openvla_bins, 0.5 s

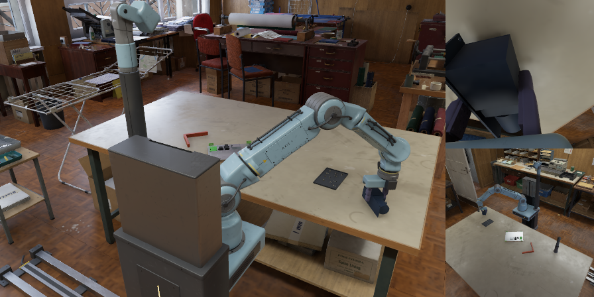R 580 178 1296, -2 90 44, 100 -1 6, 48. Base. Camera 1543, -2 -90 -44

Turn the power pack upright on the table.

127 124 137 128 189 159 138 128 128 128
